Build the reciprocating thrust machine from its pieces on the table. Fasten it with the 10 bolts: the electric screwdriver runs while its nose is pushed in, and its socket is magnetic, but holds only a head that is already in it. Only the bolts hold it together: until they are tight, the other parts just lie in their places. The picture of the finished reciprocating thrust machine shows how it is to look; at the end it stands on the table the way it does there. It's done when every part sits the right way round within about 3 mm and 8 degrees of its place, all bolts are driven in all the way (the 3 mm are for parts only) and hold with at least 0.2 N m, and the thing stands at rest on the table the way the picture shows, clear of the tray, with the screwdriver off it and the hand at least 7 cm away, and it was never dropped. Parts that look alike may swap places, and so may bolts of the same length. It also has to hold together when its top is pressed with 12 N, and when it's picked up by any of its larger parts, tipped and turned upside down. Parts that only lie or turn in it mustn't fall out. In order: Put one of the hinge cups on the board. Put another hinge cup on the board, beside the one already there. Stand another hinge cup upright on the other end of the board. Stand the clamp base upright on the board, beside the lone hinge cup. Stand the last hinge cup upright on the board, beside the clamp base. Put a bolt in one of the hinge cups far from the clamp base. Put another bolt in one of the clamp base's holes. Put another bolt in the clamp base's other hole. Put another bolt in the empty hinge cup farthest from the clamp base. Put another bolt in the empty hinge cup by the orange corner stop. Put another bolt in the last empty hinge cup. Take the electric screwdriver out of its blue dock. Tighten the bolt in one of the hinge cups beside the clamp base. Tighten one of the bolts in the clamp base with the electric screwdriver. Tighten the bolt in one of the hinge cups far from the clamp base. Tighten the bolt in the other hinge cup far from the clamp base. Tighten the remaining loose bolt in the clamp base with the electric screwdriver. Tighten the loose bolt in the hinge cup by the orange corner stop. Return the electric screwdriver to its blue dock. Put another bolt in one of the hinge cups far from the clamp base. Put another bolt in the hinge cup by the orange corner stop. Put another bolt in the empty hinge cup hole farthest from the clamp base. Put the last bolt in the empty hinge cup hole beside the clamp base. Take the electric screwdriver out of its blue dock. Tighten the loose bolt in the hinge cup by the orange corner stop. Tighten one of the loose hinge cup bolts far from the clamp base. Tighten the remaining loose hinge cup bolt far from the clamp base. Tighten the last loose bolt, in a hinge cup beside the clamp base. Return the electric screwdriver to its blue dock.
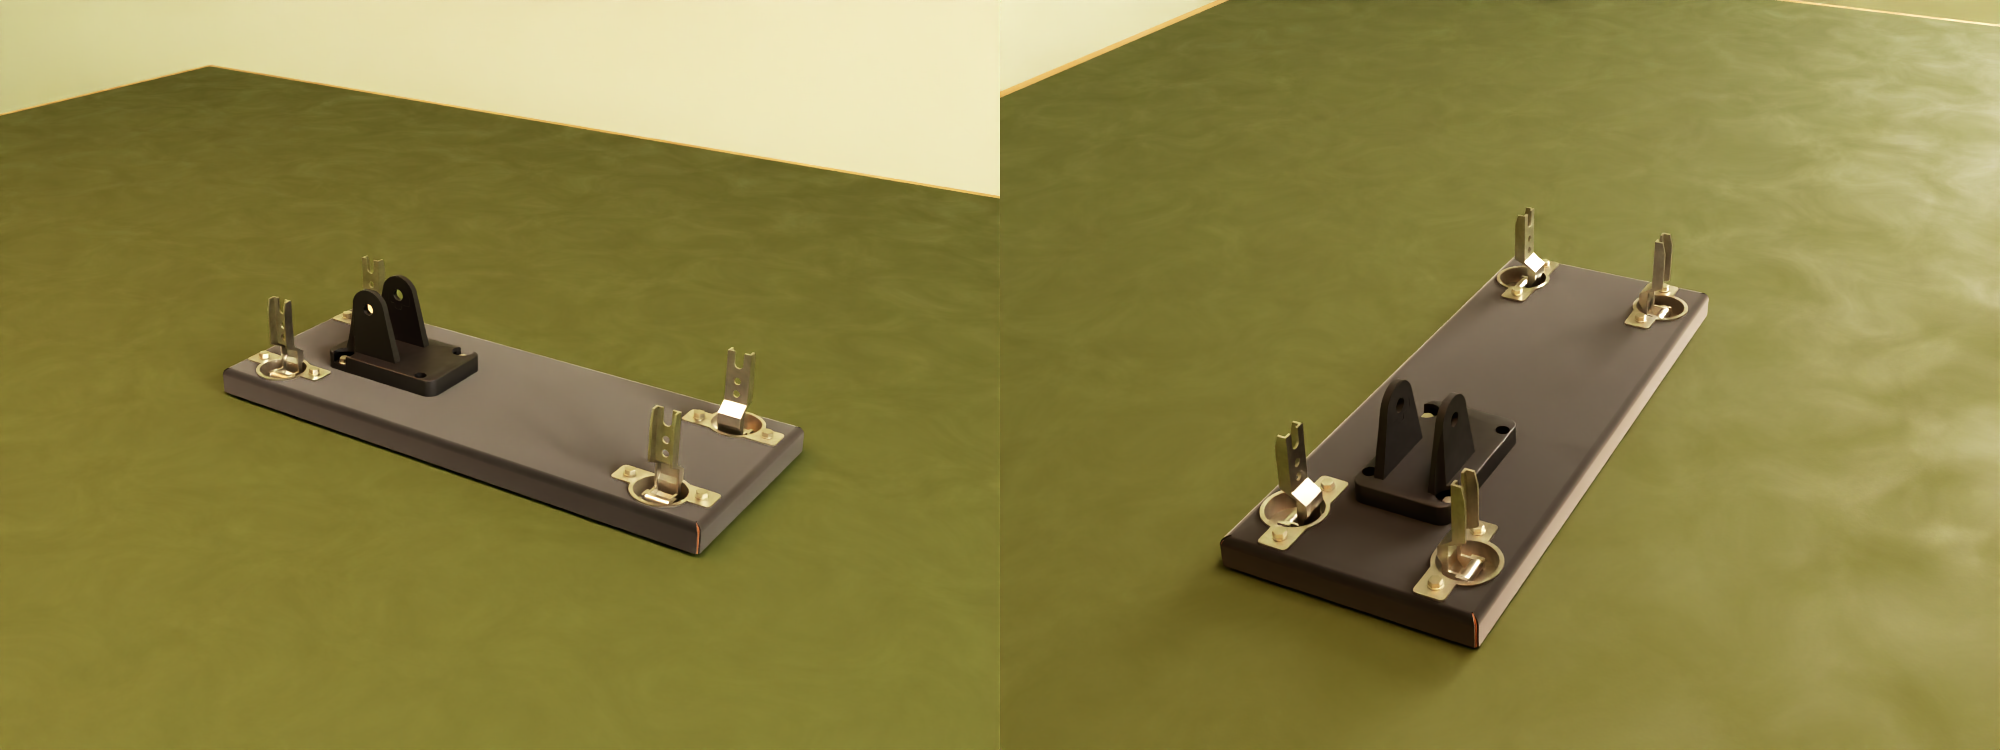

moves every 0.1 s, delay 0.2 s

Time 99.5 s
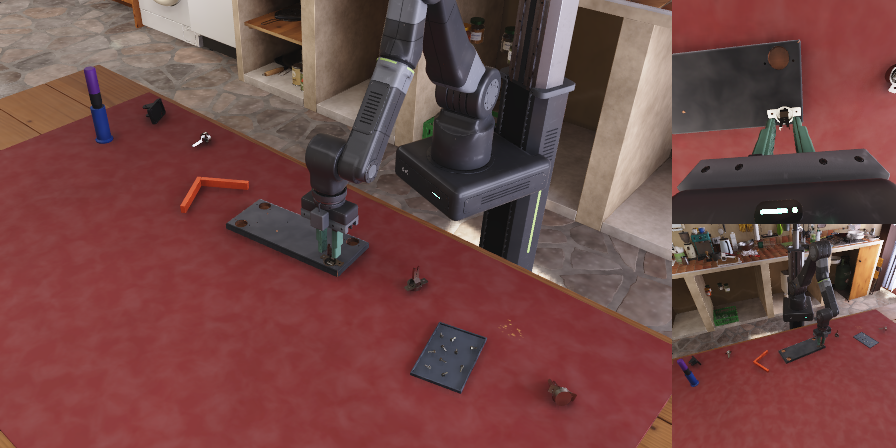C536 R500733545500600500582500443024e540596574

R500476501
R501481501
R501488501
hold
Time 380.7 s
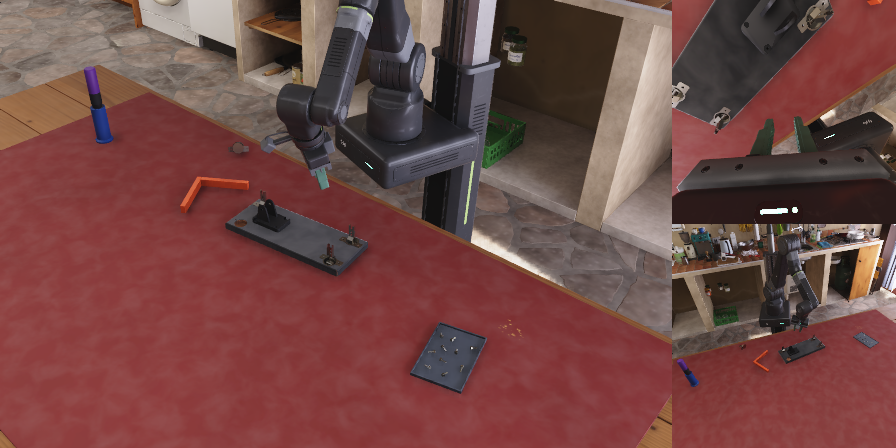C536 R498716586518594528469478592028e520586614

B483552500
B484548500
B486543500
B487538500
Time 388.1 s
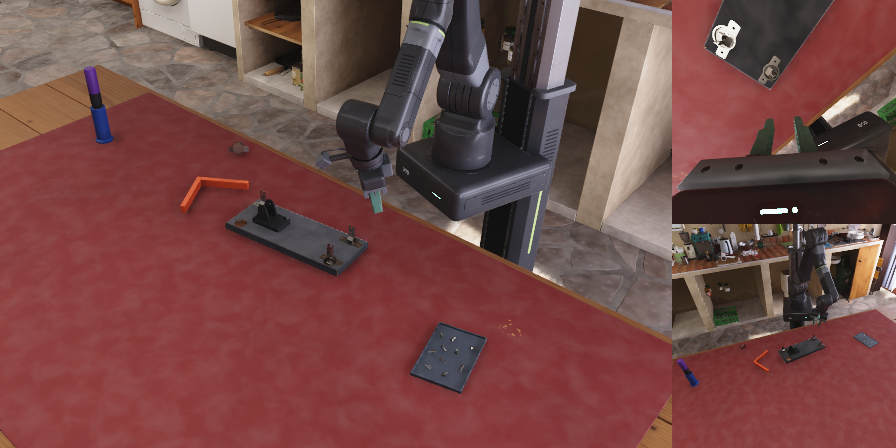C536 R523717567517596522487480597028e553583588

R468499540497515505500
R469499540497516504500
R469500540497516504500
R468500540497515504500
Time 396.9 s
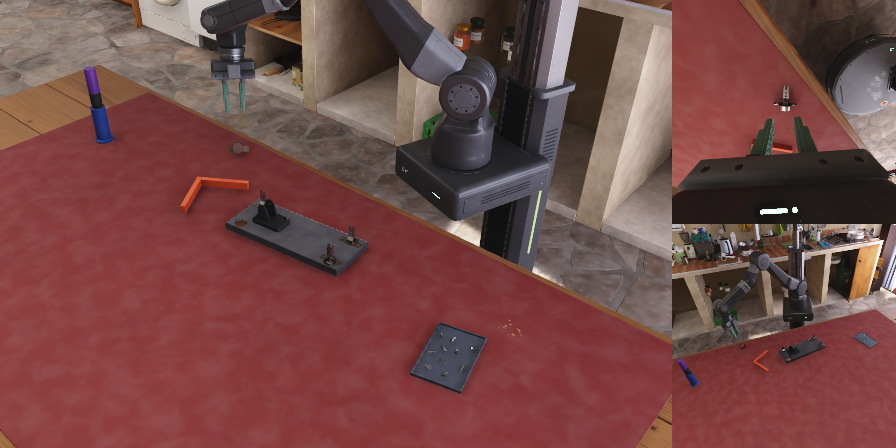C536 R437717677501595470598505519028e503608655

R504524501479505500500
R503524501479505500500
R503521501481504500500
R503516501485503500494
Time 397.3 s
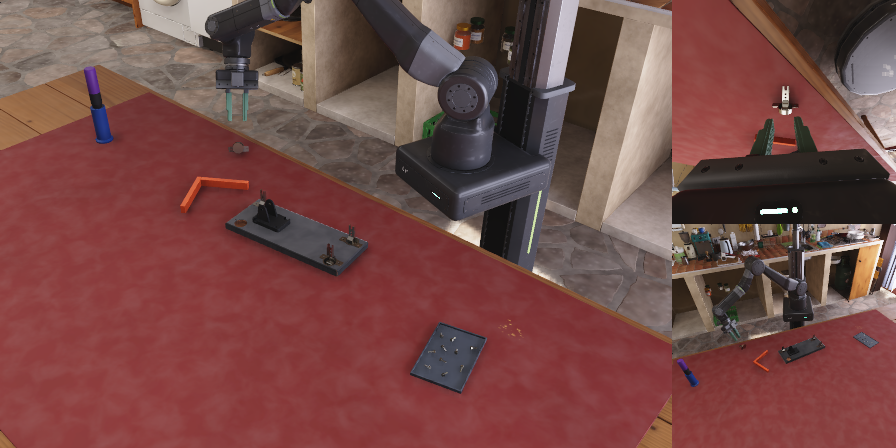C536 R438726677498585448599509511028e499617665

R502511501490502500500
R501505500495501500500
R501501499
hold
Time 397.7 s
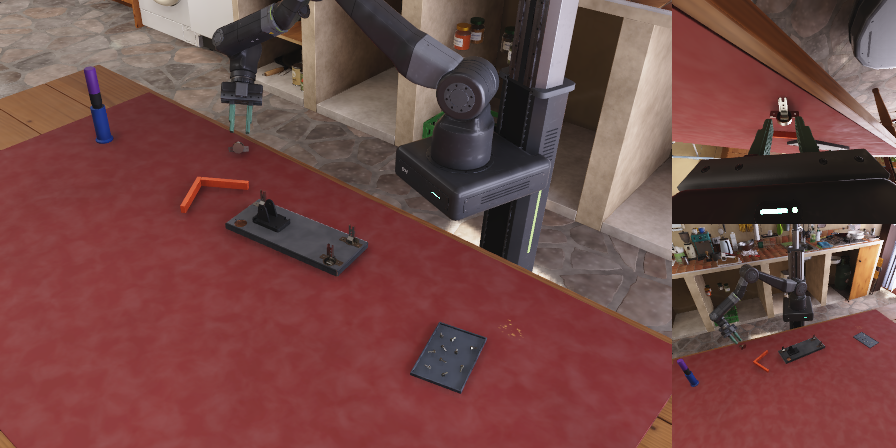C536 R438734677495571430599510504027e496629675

hold
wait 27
R501500499499500501503
R501502498
R501504495498500500495
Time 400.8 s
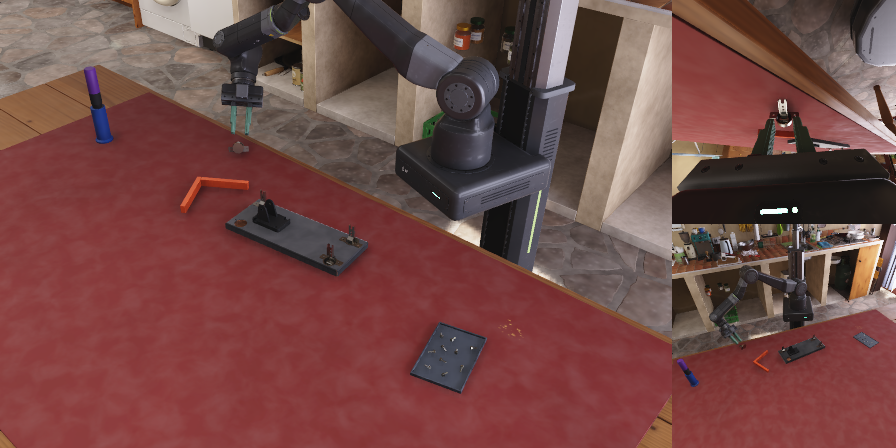C536 R438735677495571429599510504026e496630675

R500506492498499500500
R500507491498499500500
R500506491499500500505
R501505493499500500500
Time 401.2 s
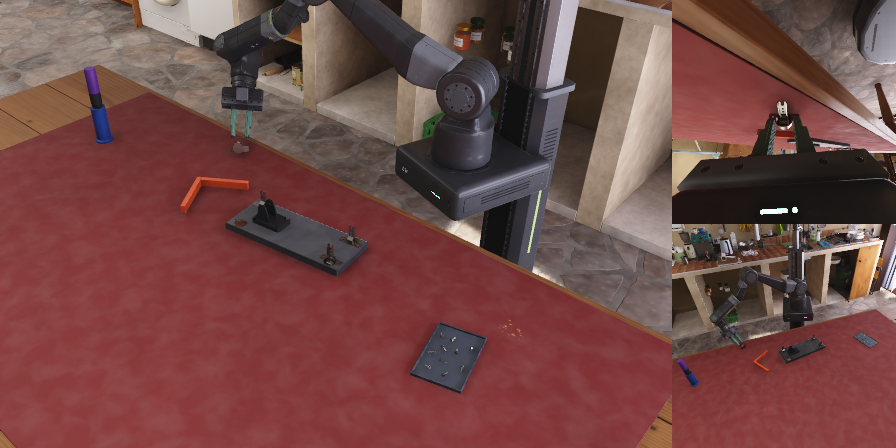C536 R438737675496568427599511504026e494632675

R501503496
R501502498
hold
hold
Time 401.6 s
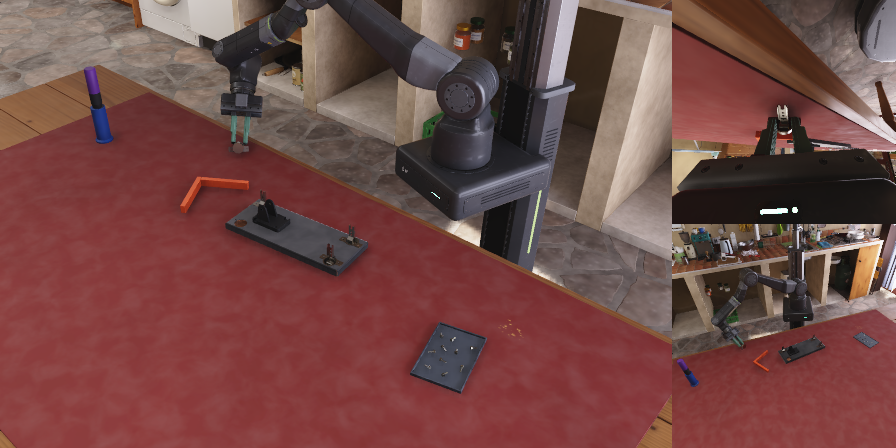C536 R438739672496567426599511504021e493633675

R501499500500500500480
hold
hold
hold
hold
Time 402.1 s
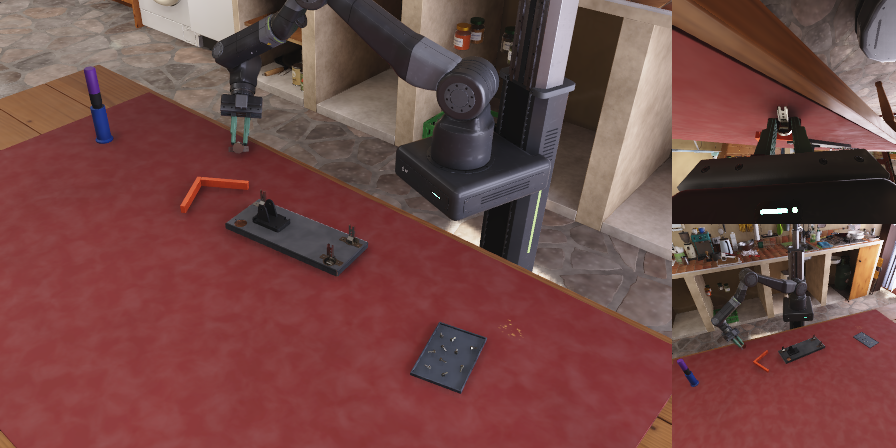C536 R438740672496567426599511504016e493633675

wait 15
R501497499
R501494499501500500500
R501491499503500500500
R501489500506501499500
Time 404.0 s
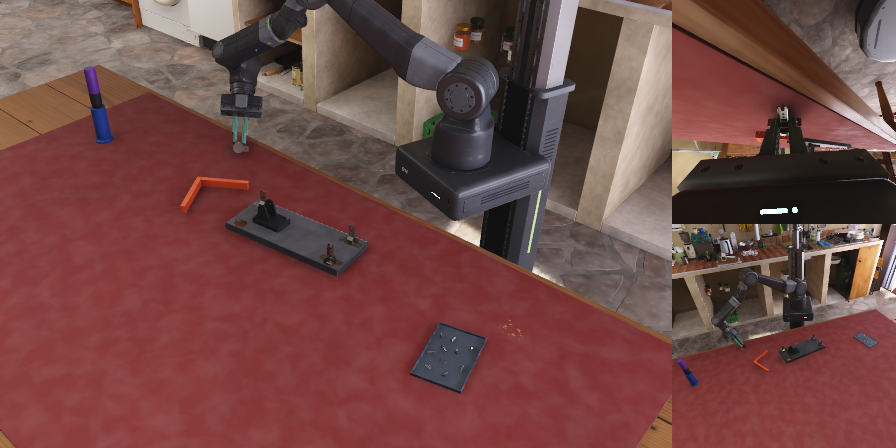C536 R438739672496568427599510504012e493632674

R501487499510501496500
R501486498515501494500
R501487498519502493500
R501489499523503493500
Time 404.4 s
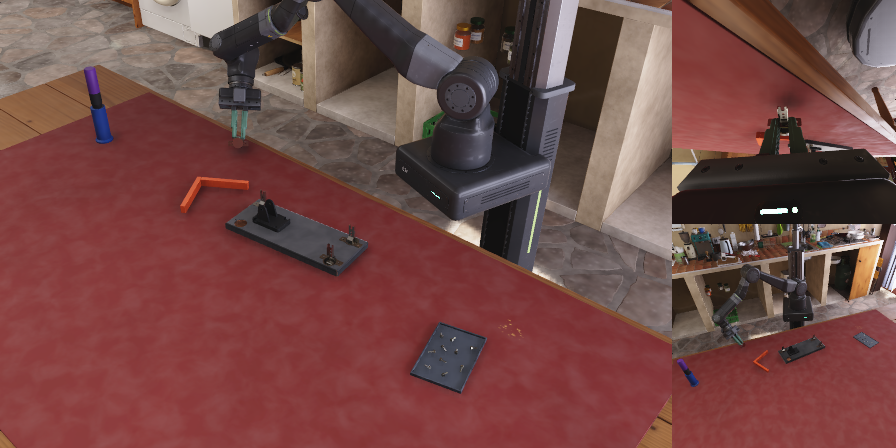C536 R438735672498576435600506504012e495627671

R501491499526504492500
R501492499527504492500
R501494500528504493500
R501496500528504494500
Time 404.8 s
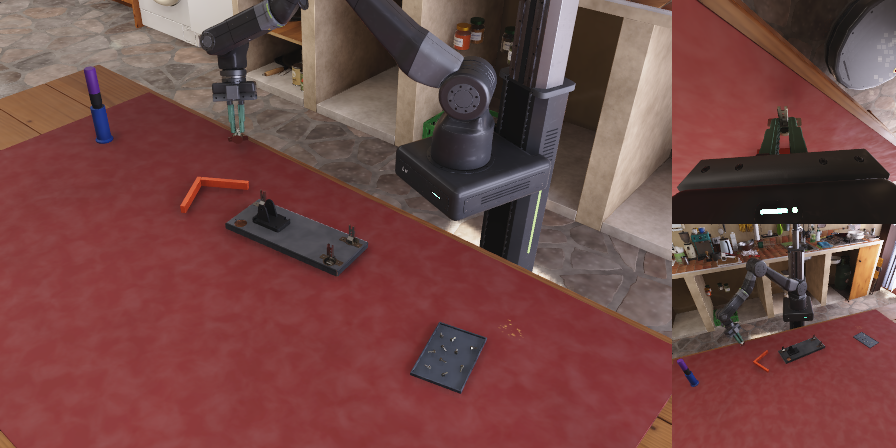C536 R438730672507595470600492497012e497614654

R501497500528504494500
R501498500528505494500
R501500500528505495500
R501502500528504496500
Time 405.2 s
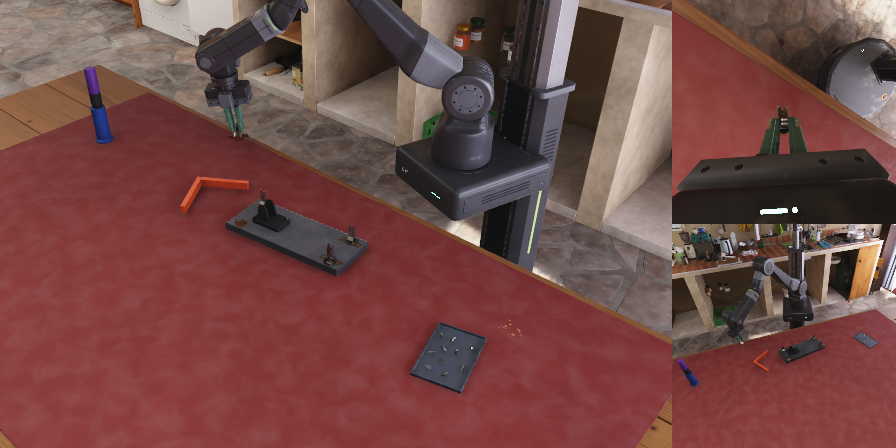C536 R438729672516598510598486486012e496612641

R501503499528504496500
R501504499528504497500
R500505499528503497500
R500506499528503498500
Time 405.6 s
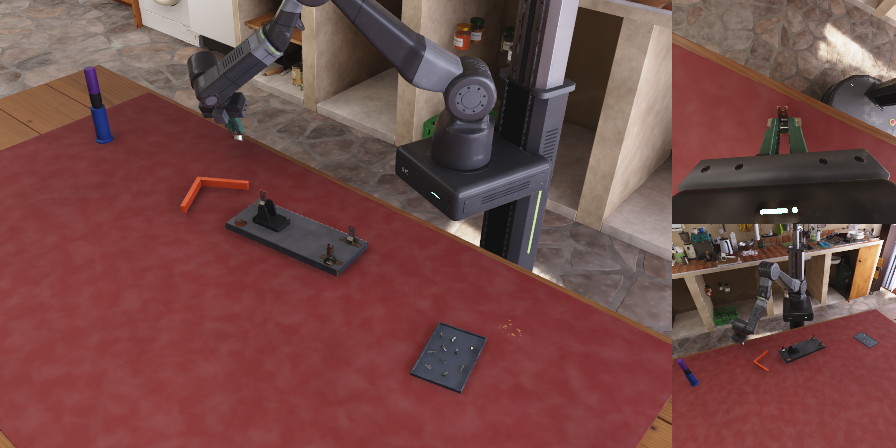C536 R438730672523587544596487475012e492616632

R501507498526502499500
R501508498522502499500
R501508499516502499500
R501508499511501499500
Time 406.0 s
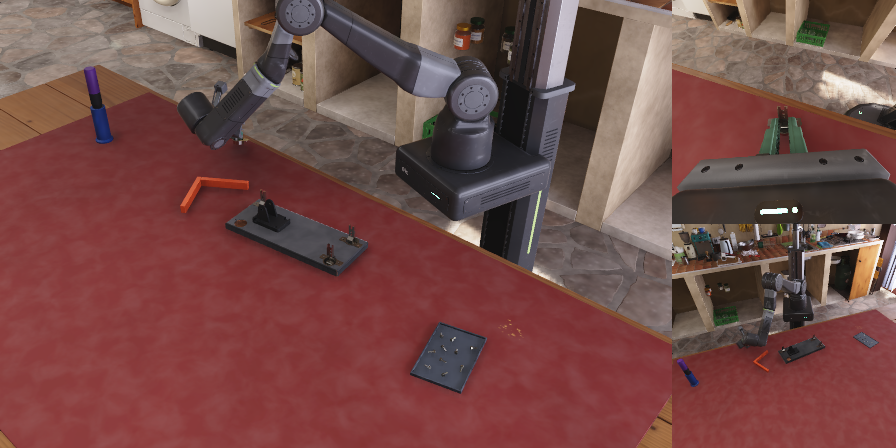C536 R438733671527562573595496468012e485628623

R501507499507500500500
R502507499
R501505500
R501504500
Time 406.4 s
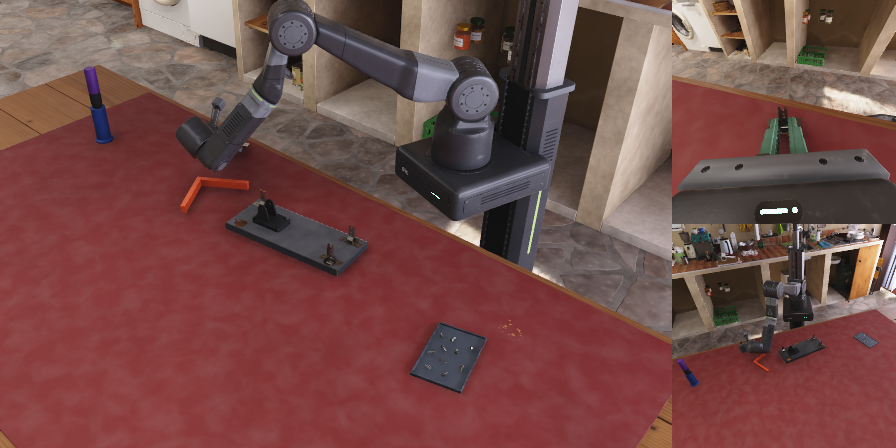C536 R437737671529550582594500466012e480638619

hold
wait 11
R502500500500500500514
hold
hold
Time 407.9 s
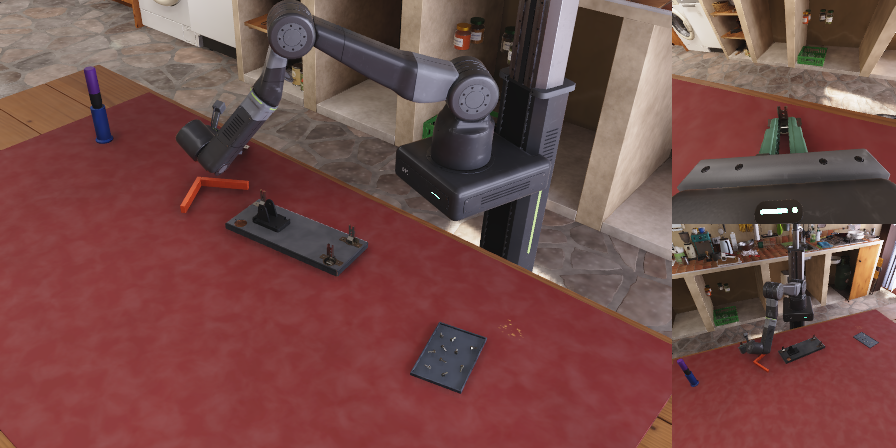C536 R437738671529550582594500466012e480640619

R501500499
hold
hold
R502499500499500500500
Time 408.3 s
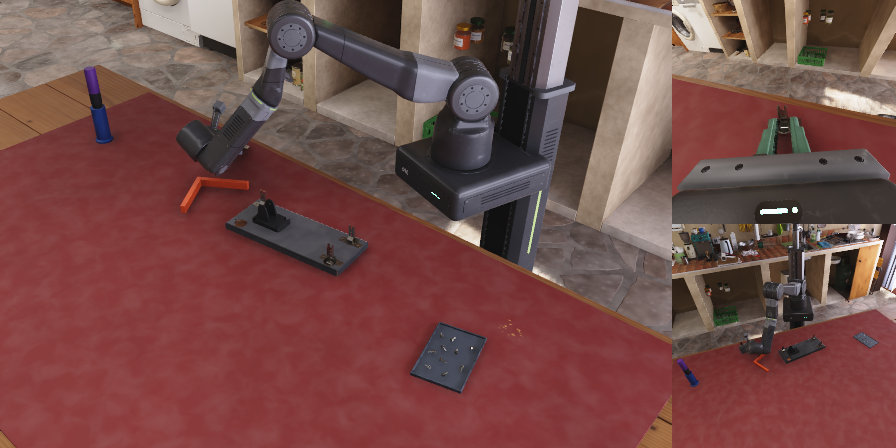C536 R437738671529550582594500466026e480640619

R502499500495500502500
R501499501490500504500
R501498501483500506500
R502498501476500508500
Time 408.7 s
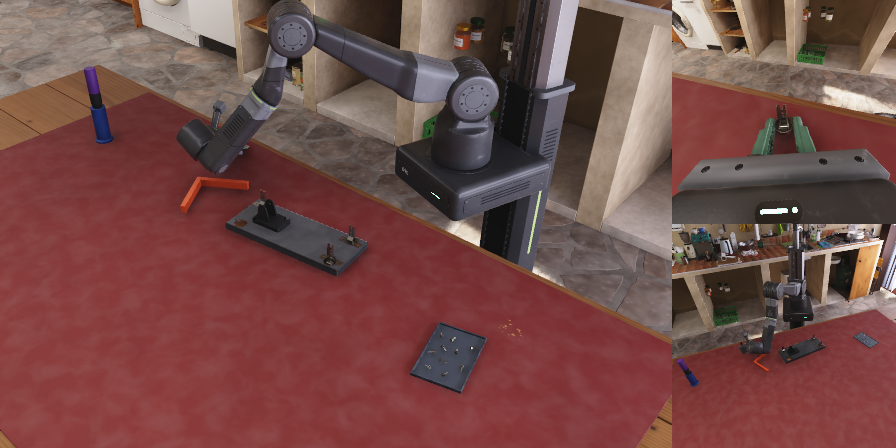C536 R438739671528553580594500466026e480638619

R502497501473500510500
R501497500472500510500
R501496499471500510500
R501495499471500510500
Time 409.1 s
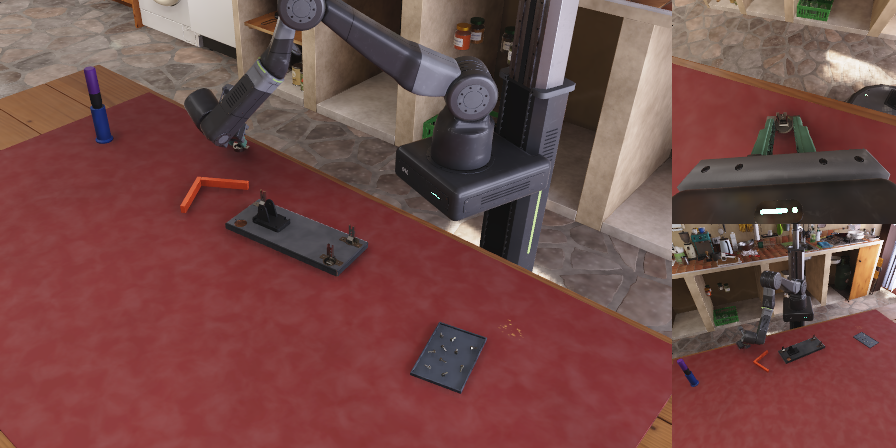C536 R438738671521579558594500467026e487625626

R501494499473500510500
R500495499475500509500
R500496499481500506500
R501497499488500504474
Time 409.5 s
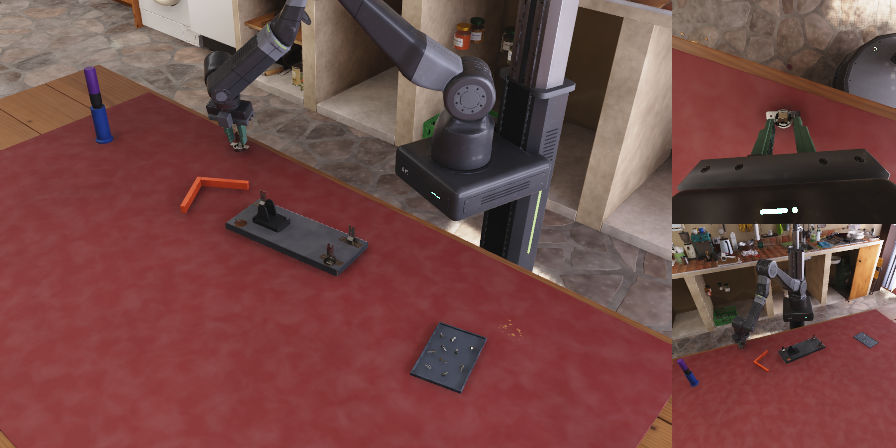C536 R438737671507598520594500467026e495613638

R501497499
hold
hold
hold
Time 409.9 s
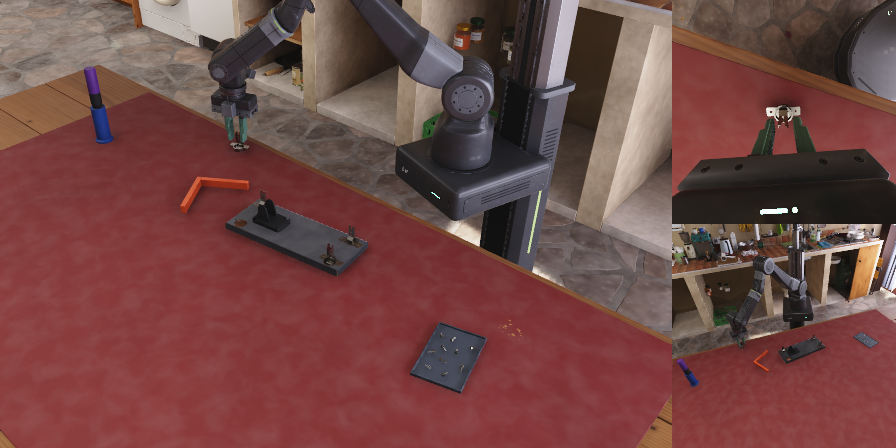C536 R438735671500600501594501467026e497611644

hold
hold
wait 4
R501499500499500500500
hold
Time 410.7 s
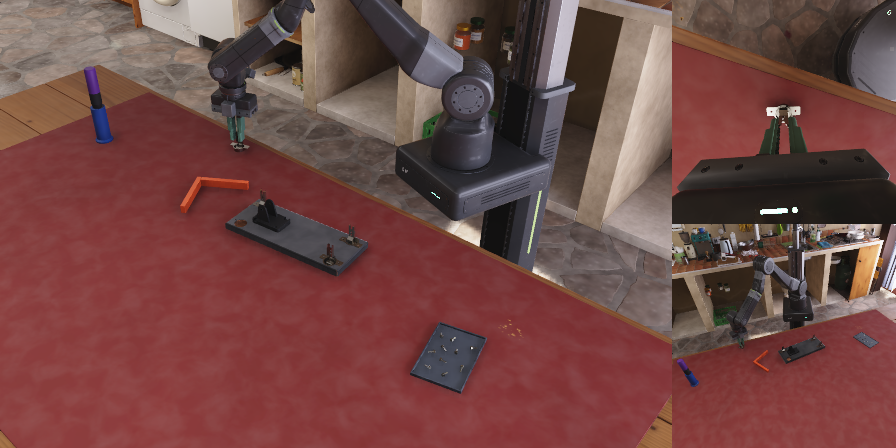C536 R438735671500600501594500466012e497611644

hold
hold
hold
hold
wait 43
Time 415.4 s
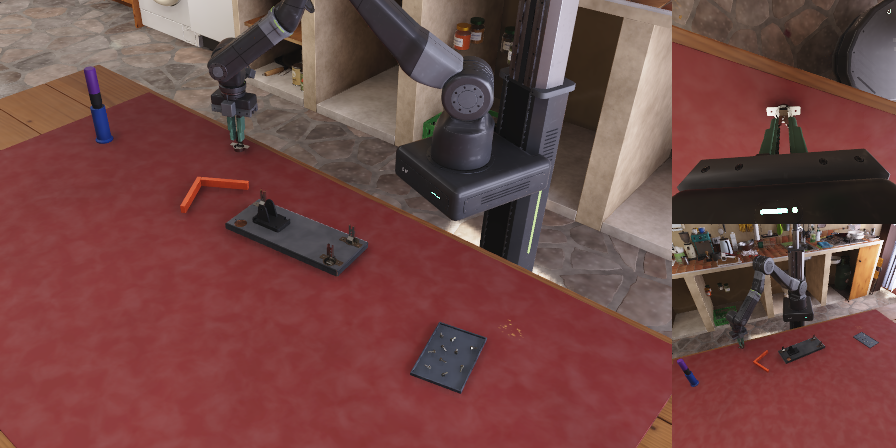C536 R438735671500600500594500466012e497611644

R501498499
R502494499
R502487499
R501481498
R501477494500501500500
R502476486500502499500
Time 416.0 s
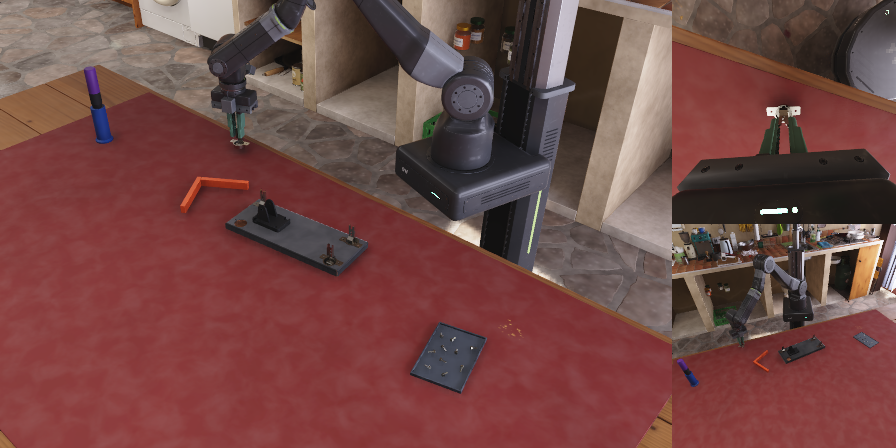C536 R438732671500600500594500466012e499609644

R504479477500502499500
R505484467499502498500
R506489459498503498500
R507492452498504498500
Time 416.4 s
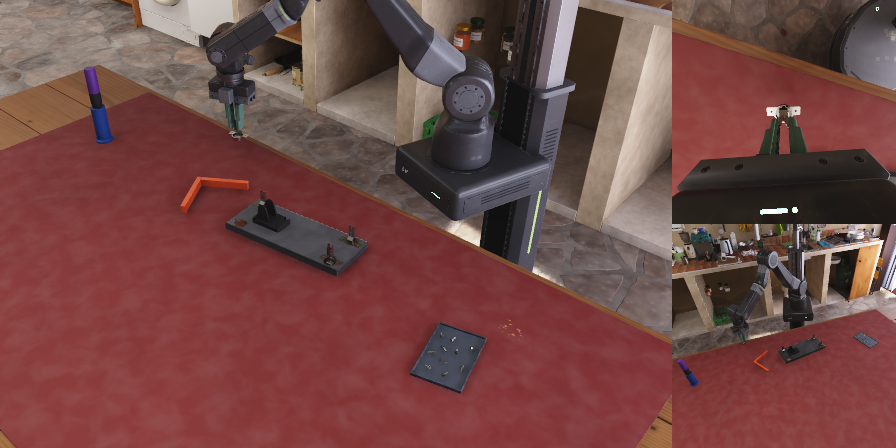C536 R438723663501600500593499464012e503604640

R507494449499504498500
R507495448499504497500
R507496449498504497500
R507496450498504497500
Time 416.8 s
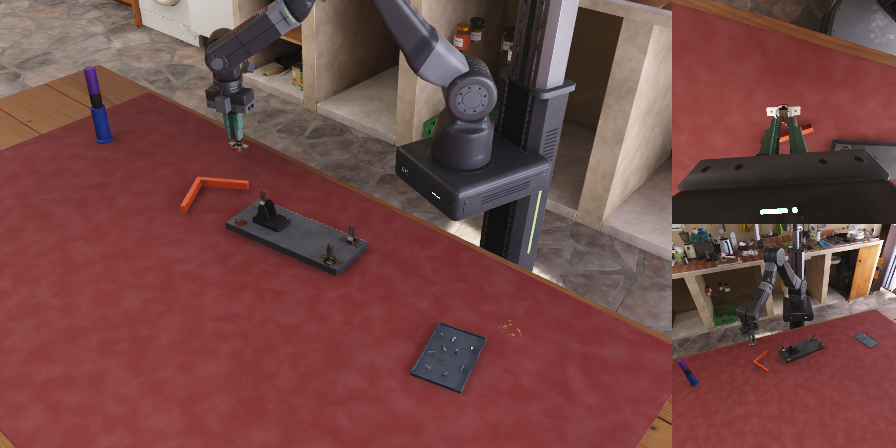C536 R441720642504600498591495459012e506600630

R507495450498504498500
R507495449498504498500
R507495449498504497500
R506495450499504497500
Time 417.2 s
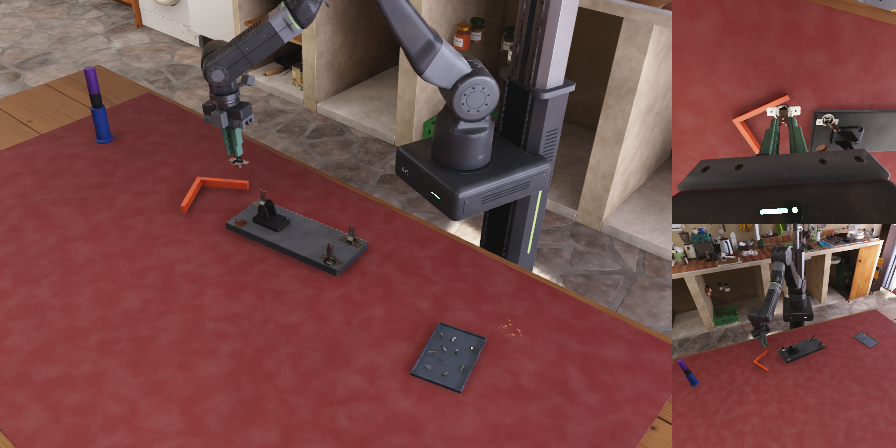C536 R443718619508600495588490453012e508599619

R507496451499504498500
R507497451498504498500
R507500455498504497500
R505504463499503498500
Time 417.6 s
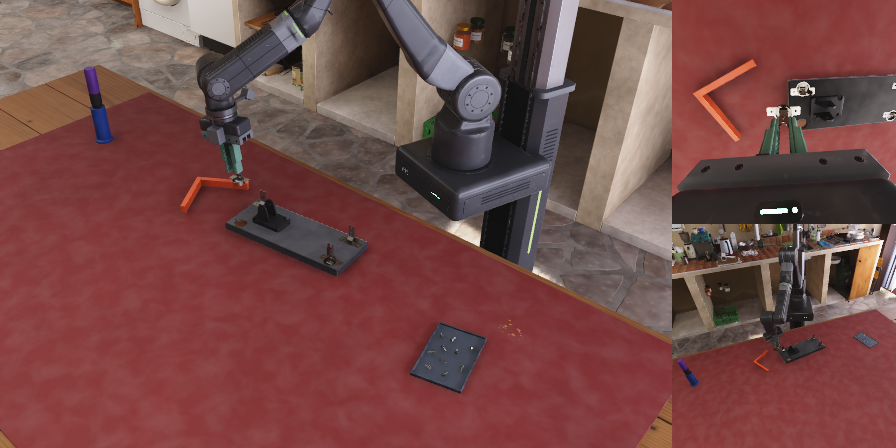C536 R446717597512599493584486448012e510599608

R504509473499502499500
R503514483
R502517491
R501518497500501500500
